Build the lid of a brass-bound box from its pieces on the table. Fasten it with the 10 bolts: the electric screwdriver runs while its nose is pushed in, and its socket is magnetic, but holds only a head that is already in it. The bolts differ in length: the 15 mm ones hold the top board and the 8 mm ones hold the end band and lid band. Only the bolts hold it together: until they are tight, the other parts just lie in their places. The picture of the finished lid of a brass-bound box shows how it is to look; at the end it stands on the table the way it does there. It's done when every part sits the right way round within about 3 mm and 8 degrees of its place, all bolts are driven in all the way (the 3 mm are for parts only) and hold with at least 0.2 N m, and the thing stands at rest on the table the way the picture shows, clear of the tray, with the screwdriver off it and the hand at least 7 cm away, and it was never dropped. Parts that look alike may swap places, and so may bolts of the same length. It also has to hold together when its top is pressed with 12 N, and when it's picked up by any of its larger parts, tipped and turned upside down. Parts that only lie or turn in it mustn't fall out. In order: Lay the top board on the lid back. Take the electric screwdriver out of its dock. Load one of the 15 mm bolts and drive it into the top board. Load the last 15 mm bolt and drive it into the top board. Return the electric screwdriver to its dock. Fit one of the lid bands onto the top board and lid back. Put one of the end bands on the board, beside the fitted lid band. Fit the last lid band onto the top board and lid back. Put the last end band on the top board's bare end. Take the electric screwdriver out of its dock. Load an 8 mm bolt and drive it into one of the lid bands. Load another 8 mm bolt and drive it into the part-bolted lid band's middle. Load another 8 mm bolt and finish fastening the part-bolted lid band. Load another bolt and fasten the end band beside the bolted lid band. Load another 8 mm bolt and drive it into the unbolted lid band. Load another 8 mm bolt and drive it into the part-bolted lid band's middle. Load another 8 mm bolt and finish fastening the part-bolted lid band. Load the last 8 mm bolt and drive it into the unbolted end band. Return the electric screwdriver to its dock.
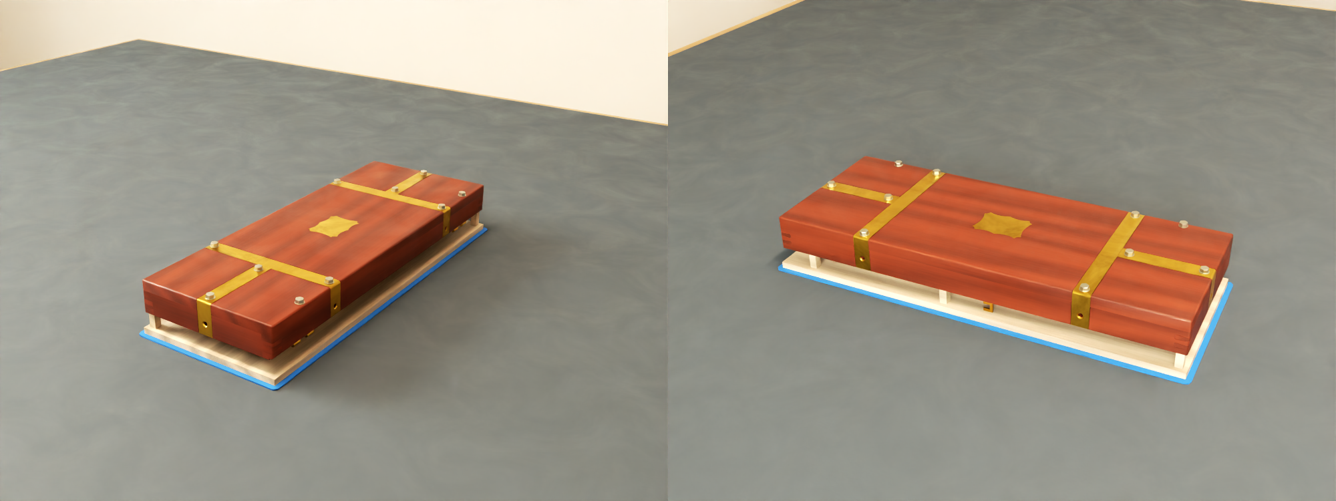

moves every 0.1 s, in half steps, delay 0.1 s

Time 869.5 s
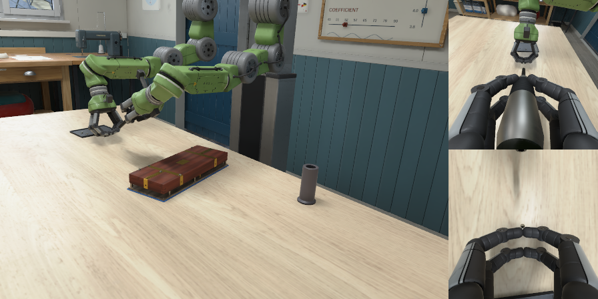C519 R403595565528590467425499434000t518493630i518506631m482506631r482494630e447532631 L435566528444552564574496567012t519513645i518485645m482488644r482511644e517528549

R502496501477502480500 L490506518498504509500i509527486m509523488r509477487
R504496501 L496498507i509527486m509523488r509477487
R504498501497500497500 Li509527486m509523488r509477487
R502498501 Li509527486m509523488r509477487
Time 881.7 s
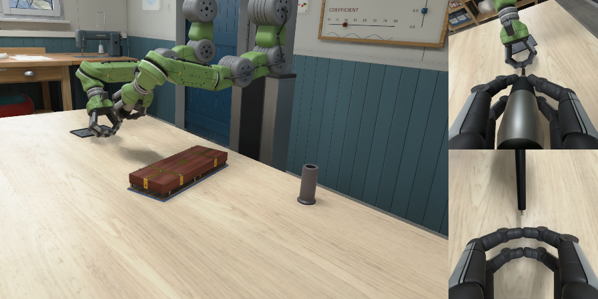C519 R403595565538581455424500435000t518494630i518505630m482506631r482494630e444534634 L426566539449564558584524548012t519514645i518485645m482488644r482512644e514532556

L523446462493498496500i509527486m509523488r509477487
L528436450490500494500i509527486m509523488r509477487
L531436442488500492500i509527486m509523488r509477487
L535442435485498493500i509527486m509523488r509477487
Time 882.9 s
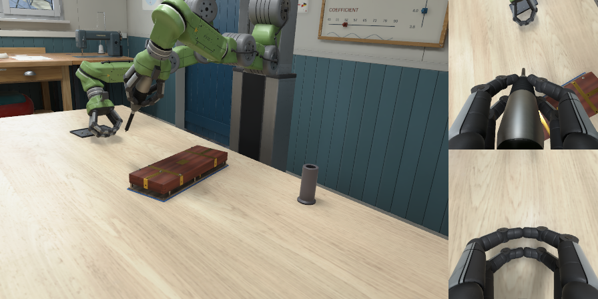C519 R403595565538581455424500435000t518494630i518505630m482506631r482494630e444534634 L448547496459585534586524544012t519514645i518485645m482488644r482512644e513514539

L543494426482498490500i509527486m509523488r509477487
L543500426482498490500i509527486m509523488r509477487
L544506422481498491500i509527486m509523488r509477487
L544514425481498491500i509527486m509523488r509477487
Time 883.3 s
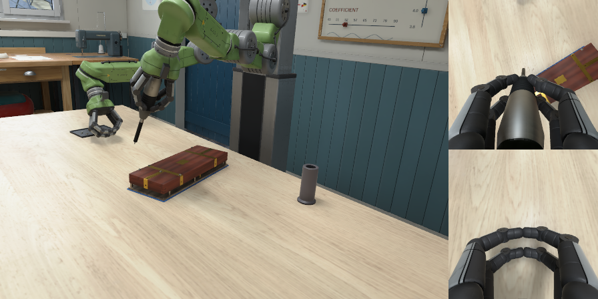C519 R403595565538581455424500435000t518494630i518505630m482506631r482494630e444535634 L457547479466591523588523542012t519513645i518485645m482488644r482512644e514511531

L543520429484498491500i509527486m509523488r509477487
L535524441485498493500i509527486m509523488r509477487
L526524454487498494500i509527486m509523488r509477487
L519524472490498496500i509527486m509523488r509477487
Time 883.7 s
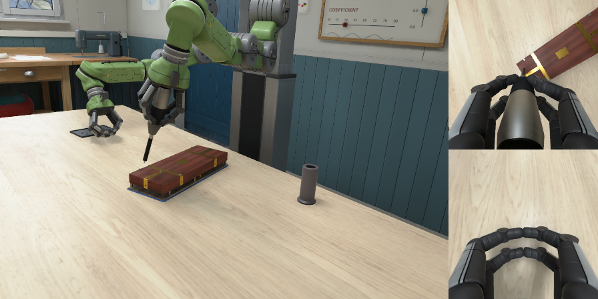C519 R403595564538581455424500435000t518494630i518505630m482506631r482494630e444535634 L465553464471595513589522541012t519513645i518485645m482488644r482512644e514513524

L510522488i509527486m509523488r509477487
L504518498i509527486m509523488r509477487
L500510503i509527486m509523488r509477487
L500504503i509527486m509523488r509477487
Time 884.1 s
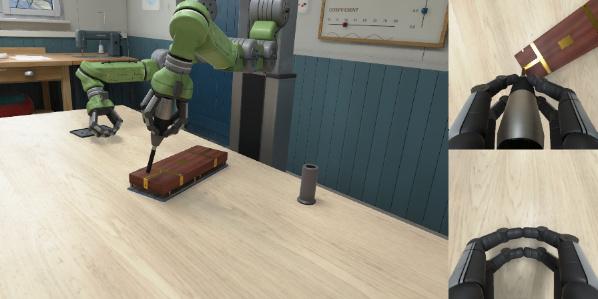C519 R403595564538581455424500435000t518494630i518505630m482506631r482494630e444535634 L467558460472595510588522541012t519513645i518485645m482488644r482512644e515517523

Li509527486m509523488r509477487
Li509527486m509523488r509477487
Li509527486m509523488r509477487
Li509527486m509523488r509477487
Li509527486m509523488r509477487
Li509527486m509523488r509477487
Li509527486m509523488r509477487
Li509527486m509523488r509477487
Li509527486m509523488r509477487
Li509527486m509523488r509477487
Li509527486m509523488r509477487
Li509527486m509523488r509477487
Li509527486m509523488r509477487
Li509527486m509523488r509477487
Li509527486m509523488r509477487
Li509527486m509523488r509477487
Li509527486m509523488r509477487
Li509527486m509523488r509477487
Li509527486m509523488r509477487
Li509527486m509523488r509477487
Li509527486m509523488r509477487
Li509527486m509523488r509477487
Li509527486m509523488r509477487
Li509527486m509523488r509477487
Li509527486m509523488r509477487
Li509527486m509523488r509477487
Li509527486m509523488r509477487
Li509527486m509523488r509477487
Li509527486m509523488r509477487
Li509527486m509523488r509477487
Li509527486m509523488r509477487
L502498504i509527486m509523488r509477487
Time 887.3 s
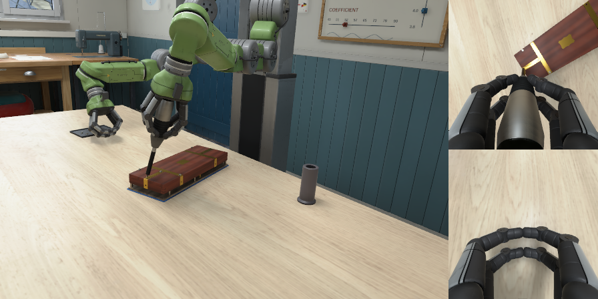C519 R403595564538581455424500435000t518494630i518505630m482506631r482494630e444535634 L467559460472595509588522541012t519513645i518485645m482488644r482512644e515518523

L502502504i509527486m509523488r509477487
L502504504i509527486m509523488r509477487
L502502504i509527486m509523488r509477487
L502500504i509527486m509523488r509477487
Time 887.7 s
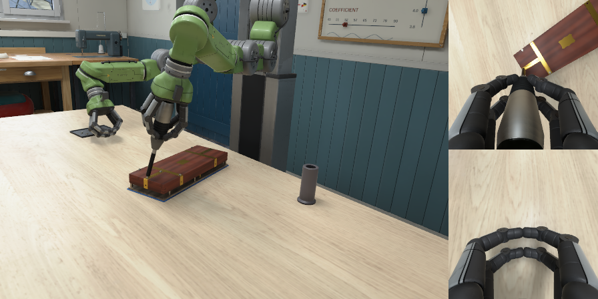C519 R403595564538581455424500435000t518494630i518505630m482506631r482494630e444535634 L467560461472595509588522541012t519513645i518485645m482488644r482512644e515518523

L503496503i509527486m509523488r509477487
L504496501i509527486m509523488r509477487
L504496501i509527486m509523488r509477487
L499494504498500496500i509527486m509523488r509477487
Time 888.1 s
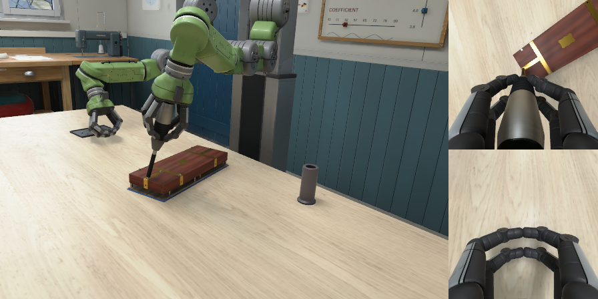C519 R403595564538581455424500435000t518494630i518505630m482506631r482494630e444535634 L468561460472595509588522541012t519514645i518485645m482488644r482512644e515519523

L486490509495500485500i509527486m509523488r509477487
L474490515493500478500i509527486m509523488r509477487
L468490515491500474500i509527486m509523488r509477487
L468490515490500475500i509527486m509522488r509477487
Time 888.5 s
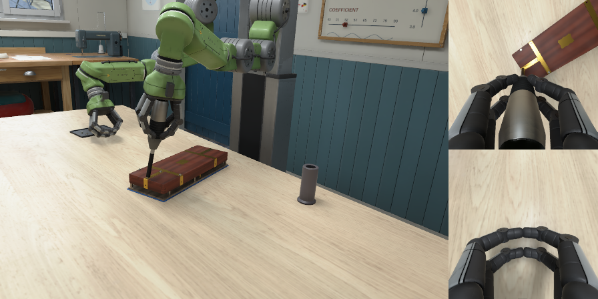C519 R403595564538581455424500435000t518494630i518505630m482506631r482494630e444535634 L464560462483598506591513540012t519514645i518485645m482488644r482512644e511517524

L471494515491500477500i509527486m509522488r509477487
L480494511493500483500i509527486m509523488r509477487
L491494508497500492500i509527486m509522489r509477487
Li510527486m509522489r509477487
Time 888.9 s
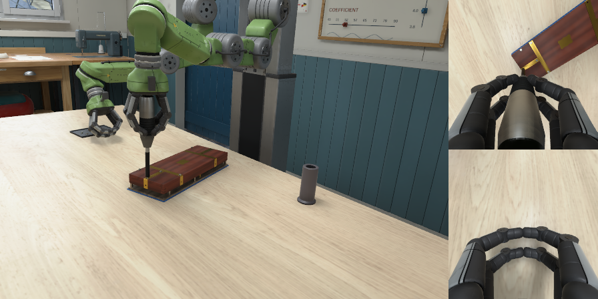C519 R403595565538581455424500435000t518494630i518505630m482506631r482494630e444535634 L459559464498600500592502540012t519514645i518485645m482488644r482512644e503514525

L502496501i510527486m509522489r509477487
Li510527486m509522489r509477487
Li510527486m509522489r509477487
Li510527486m509522488r509477487
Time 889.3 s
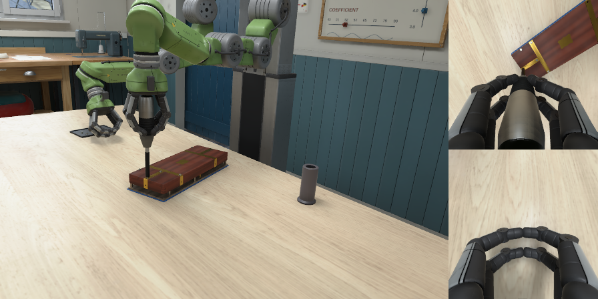C519 R403595565538581455424500435000t518494630i518505630m482506631r482494630e444535634 L459559464498600500592502540012t519514645i518485645m482488644r482512644e503514526

Li510527486m509522489r509477487
Li510527486m509522489r509477487
Li510527486m509522489r509477487
Li510527486m509522489r509477487
Li510527486m509522489r509477487
Li510527486m509522489r509477487
Li510527486m509522489r509477487
Li510527486m509522489r509477487
Li510527486m509522489r509477487
Li510527486m509522489r509477487
Li510527486m509522489r509477487
Li510527486m509522489r509477487
Li510527486m509522489r509477487
Li510527486m509522489r509477487
Li510527486m509522489r509477487
Li510527486m509522489r509477487
Li510527486m509522489r509477487
Li510527486m509522489r509477487
Li510527486m509522489r509477487
Li510527486m509522489r509477487
Li510527486m509522489r509477487
Li510527486m509522489r509477487
Li510527486m509522489r509477487
Li510527486m509522489r509477487
Li510527486m509522489r509477487
Li510527486m509522489r509477487
Li510527486m509522489r509477487
Li510527486m509522489r509477487
L502498504i510527486m509522489r509477487
L502502504i510527486m509522489r509477487
L500506503i510527486m509522489r509477487
L500508503i510527486m509522489r509477487
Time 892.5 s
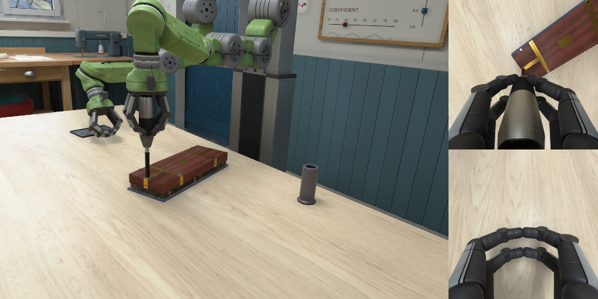C519 R403595565538581455424500435000t518494630i518505630m482506631r482494630e444535634 L459559464498600500592502540012t519513645i518485645m482488644r482512644e503514526

Li510527486m509522489r509477487
L502506501i510527486m509522489r509477487
L502508501i510527486m509522489r509477487
L503508503i510527486m509522489r509477487
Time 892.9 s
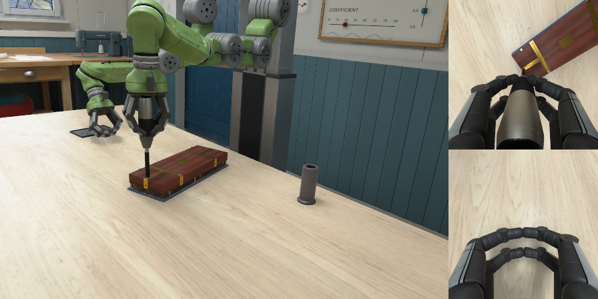C519 R403595565538581455424500435000t518494630i518505630m482506631r482494630e444535634 L459560464498600500592502540012t519513645i518485645m482488644r482511644e502514525

L505506504i510527486m509522489r509477487
L505506504i510527486m509522489r509477487
Li510527486m509522489r509477487
L502508504i510527486m509522489r509477487
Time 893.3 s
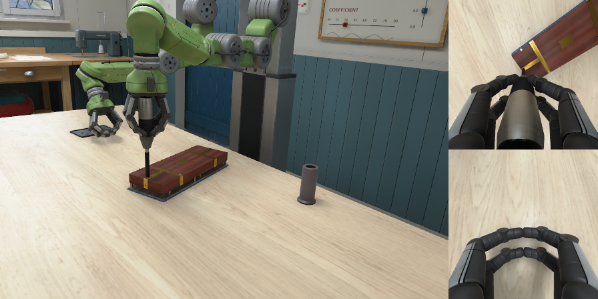C519 R403595565538581455424500435000t518494630i518505630m482506631r482494630e444535634 L459560464498600500592502540012t519513645i518485645m482488644r482511644e503514525

Li510527486m509522489r509477487
L502508504i510527486m509522489r509477487
Li510527486m509522489r509477487
L502508501i510527486m509522489r509477487
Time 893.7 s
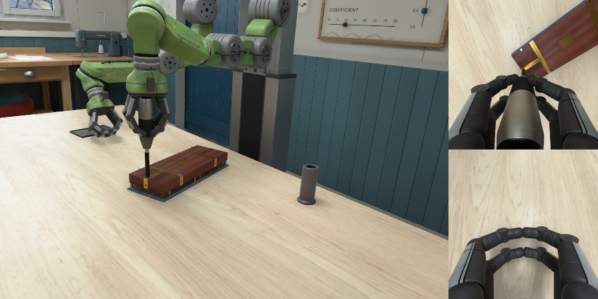C519 R403594565538581455424500435000t518494630i518505630m482506631r482494630e444535634 L459560464498600500592502540012t519513645i518485645m482488644r482511644e503515526

Li510527486m509522489r509477487
Li510527486m509522489r509477487
L505508504i510527486m509522489r509477487
Li510527486m509522489r509477487
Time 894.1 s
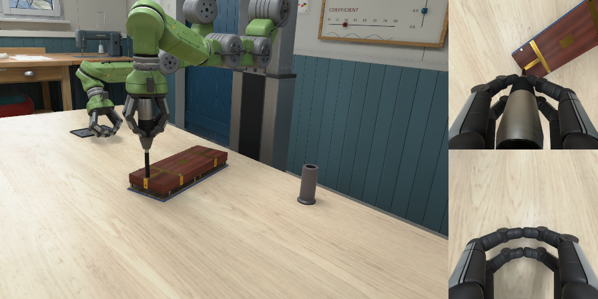C519 R403595565538581455424500435000t518494630i518505630m482506631r482494630e444535634 L459560464498600500592502540012t519513645i518485645m482488644r482511644e502515525

Li510527486m509522489r509477487
L503508503i510527486m509522489r509477487
Li510527486m509522489r509477487
Li510527486m509522489r509477487
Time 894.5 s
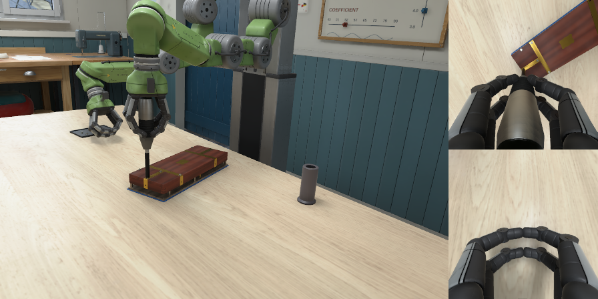C519 R403594565538581455424500435000t518494630i518505630m482506631r482494630e444535634 L459561464498600500592502540012t519513645i518485645m482488644r482511644e503515526

Li510527486m509522489r509477487
L503508503i510527486m509522489r509477487
Li510527486m509522489r509477487
Li510527486m509522489r509477487
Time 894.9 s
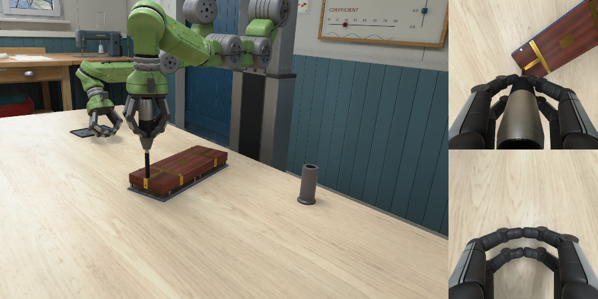C519 R403594565538581455424500435000t518494630i518505630m482506631r482494630e444535634 L459561464498600500592502540012t519513645i518485645m482488644r482511644e503515526

L502508504i510527486m509522489r509477487
L502508504498500499500i510527486m509522489r509477487
Li510527486m509522489r510477487
L503508503i510527486m509522489r510477487
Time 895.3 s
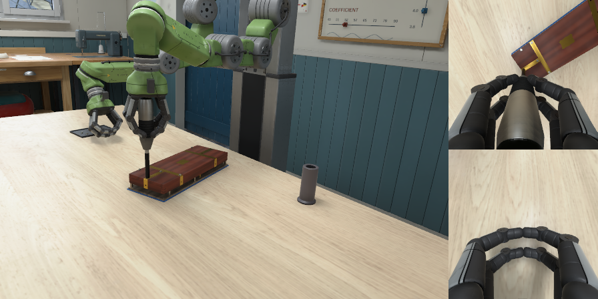C519 R403594565538581455424500435000t518494630i518505630m482506631r482494630e444535634 L459561464498600499592502540012t519513645i518485645m482488644r482511644e503515526

Li510527486m509522489r510477487
Li510527486m509522489r510477487
Li510527486m509522489r510477487
L503508503i510527486m509522489r510477487
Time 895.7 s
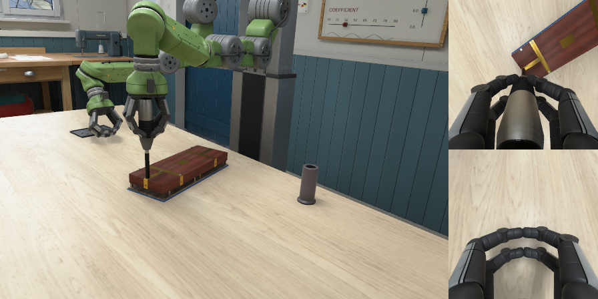C519 R403594565538581455424500435000t518494630i518505630m482506631r482494630e444535634 L459561464498600499592502540012t519513645i518485645m482488644r482511644e503515526

Li510527486m509522489r510477487
Li510527486m509522489r510477487
Li510527486m509521489r510477487
L503510503i510527486m509521489r510477487
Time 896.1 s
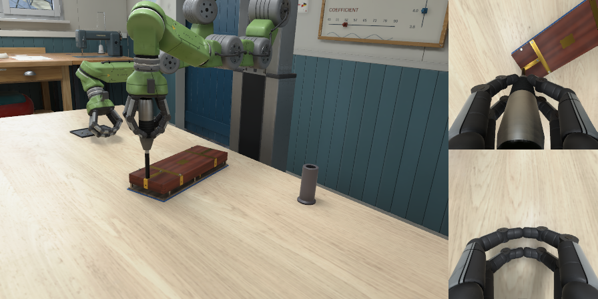C519 R403594565538581455424500435000t518494630i518505630m482506631r482494630e444535634 L459561464498600499592502540012t519513644i518485645m482488643r482512644e503515526

Li510527486m509521489r510477487
L503508503i510527486m509522489r510477487
Li510527486m509522489r510477487
Li510527486m509522490r510477487
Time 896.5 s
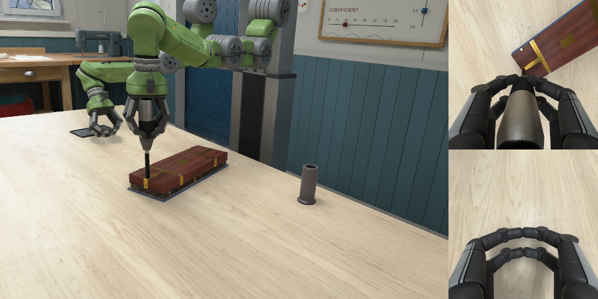C519 R403594565538581455424500435000t518494630i518505630m482506631r482494630e444535634 L459561464498600499592502540012t519513644i518485645m482488643r482512644e503516526

Li510527486m509521490r510477487
Li510527486m509521490r510477487
Li510527486m509522490r510477487
Li510527486m509522490r510477487
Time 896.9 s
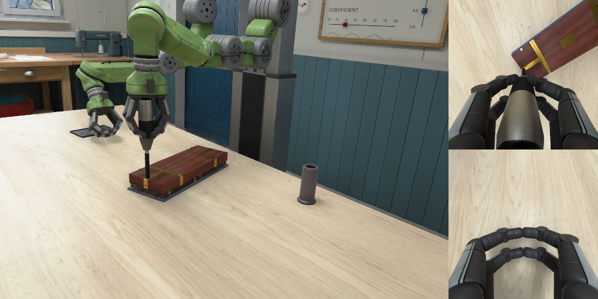C519 R403594565538581455424500435000t518494630i518505630m482506631r482494630e444535634 L459561464498600499592502540012t519513644i518485645m482488643r482512644e503515526

Li510527486m509521490r510477487
Li510527486m509521490r510477487e506400511
Li510527486m509521490r510477487
L505506504i510527485m509522489r510477487
